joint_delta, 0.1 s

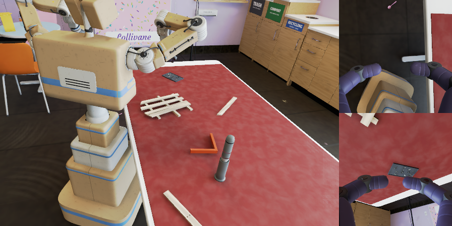R joints 132 48 -100 130 -85 7 92, 400 -290 238, 42 0 -91, 16 98 7, 19, tips 0 -18 130, 0 17 131. L joints 144 45 -118 131 -72 9 -65, 399 289 236, 42 0 -91, 48 -85 22, 38, tips 0 28 130, 0 -27 131. Torso joints 417. Base. Camera -923 -625 758, 81 18 -56, 26 -96 6

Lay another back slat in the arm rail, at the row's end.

R500502500500500500498500i500501499 L500500500500500500500501t500500500i500500500 B500500500
